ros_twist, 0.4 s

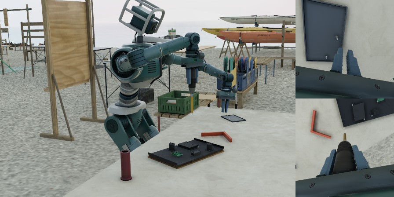R 435 -230 1081, 0 0 -100, -43 -90 0, 36. L 463 290 813, -3 -18 -98, -77 -62 14, 10. Base. Camera 1062 -1982 1379, -44 88 -20, 90 44 -3

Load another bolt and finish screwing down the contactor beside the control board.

right_twist: {linear: {x: -0.033, y: -0.228, z: -0.003}, angular: {x: -0.01, y: 0.00, z: -0.27}}
right_gripper: {position: 0.000}
left_twist: {linear: {x: -0.002, y: 0.119, z: -0.025}, angular: {x: 0.45, y: 0.01, z: 0.29}}
left_gripper: {position: 0.010}
cmd_vel: {linear: {x: 0.000, y: 0.000}, angular: {z: 0.000}}
